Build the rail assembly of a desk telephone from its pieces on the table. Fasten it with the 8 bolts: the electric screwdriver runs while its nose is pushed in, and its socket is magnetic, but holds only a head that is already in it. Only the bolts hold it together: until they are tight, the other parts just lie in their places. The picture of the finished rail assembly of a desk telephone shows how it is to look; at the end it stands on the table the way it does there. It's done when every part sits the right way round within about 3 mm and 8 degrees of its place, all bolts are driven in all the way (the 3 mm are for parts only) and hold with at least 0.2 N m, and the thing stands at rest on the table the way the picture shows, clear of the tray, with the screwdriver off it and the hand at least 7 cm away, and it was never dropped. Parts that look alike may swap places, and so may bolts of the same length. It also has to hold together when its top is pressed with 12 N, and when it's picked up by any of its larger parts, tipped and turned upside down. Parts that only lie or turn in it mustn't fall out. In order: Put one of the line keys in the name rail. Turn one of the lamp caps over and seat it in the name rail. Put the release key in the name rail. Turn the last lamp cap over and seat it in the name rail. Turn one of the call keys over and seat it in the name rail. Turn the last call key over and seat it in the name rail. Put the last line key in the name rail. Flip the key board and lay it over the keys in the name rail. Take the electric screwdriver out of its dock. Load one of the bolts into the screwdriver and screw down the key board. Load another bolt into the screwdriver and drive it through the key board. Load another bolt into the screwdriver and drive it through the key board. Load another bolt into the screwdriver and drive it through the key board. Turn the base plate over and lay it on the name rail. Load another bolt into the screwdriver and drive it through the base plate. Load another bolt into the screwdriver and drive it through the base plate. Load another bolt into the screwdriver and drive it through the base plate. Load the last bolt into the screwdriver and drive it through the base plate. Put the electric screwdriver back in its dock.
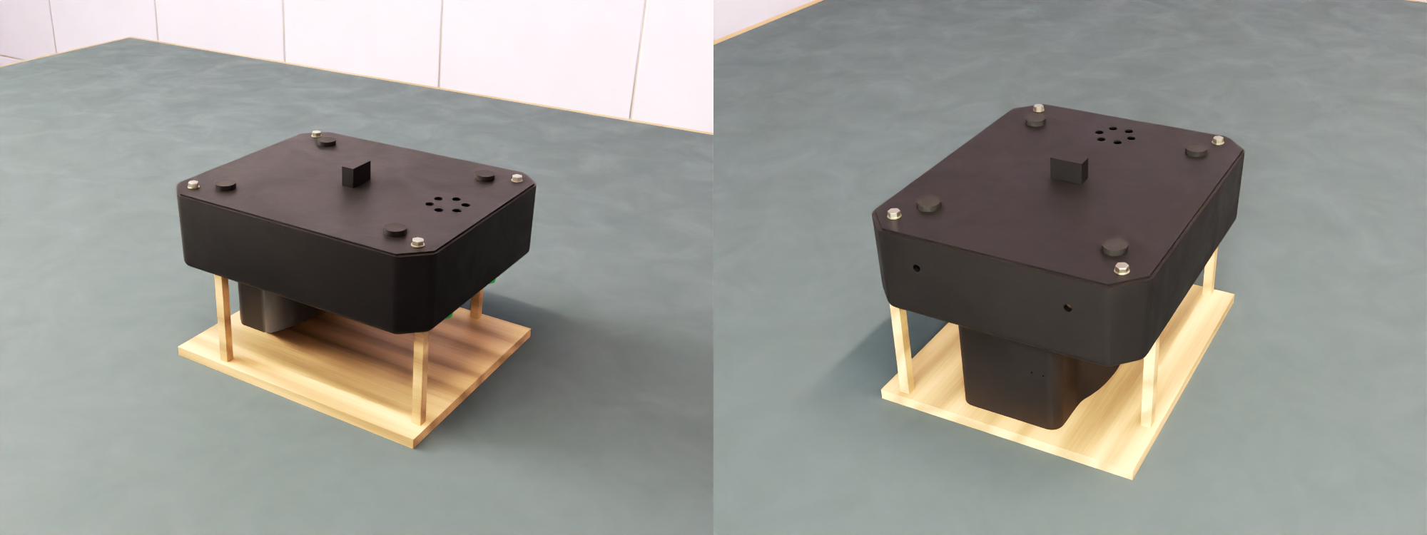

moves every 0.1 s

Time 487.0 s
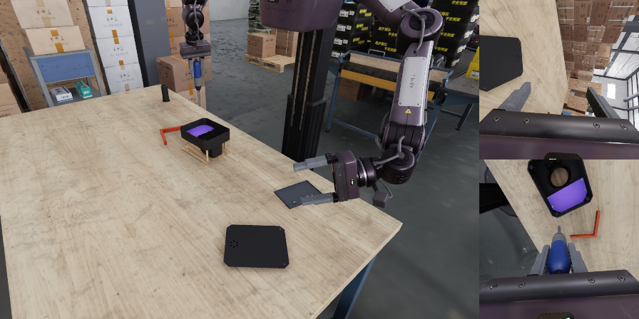C534 R455580532497599515409504458030e440475582 L535600377405531504469405502096e613525440

R475482538496500499500 L501497497
R473482538495500500500e507495555
R473482535495500500500 L501499502500500500500
R473482534496500499500
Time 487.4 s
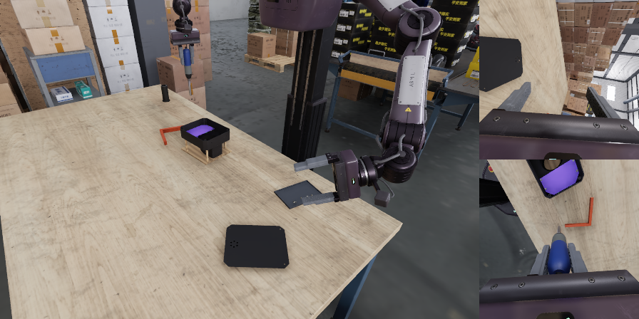C534 R443572548499600507409502458030e443474608 L536599377405531503469405501096e612525440

R474483534497500499500
R475484532496500500500 L500499501
R479486528497500500500
R484488523498500500500
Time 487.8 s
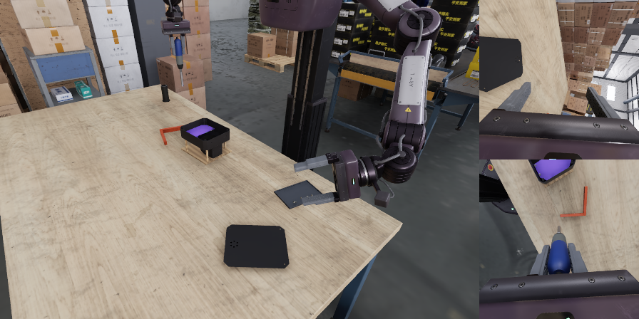C534 R433566561500600502409500458030e450479628 L535599377405531503469405501096e612525440

R490491514498500500500
R495495507
R498497503
hold
